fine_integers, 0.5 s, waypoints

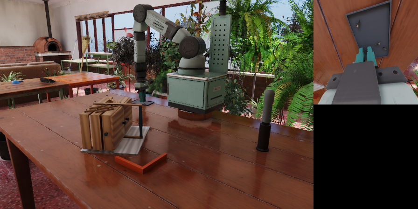R 36 -393 790, -1 7 -100, -97 -23 0, 12. Camera 1039 682 1165, -70 -66 -27, -68 73 -1
3601,-39308,78989,-24254,19206,852,1218

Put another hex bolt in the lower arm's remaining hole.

3631,-39388,77673,-24169,19339,845,1218
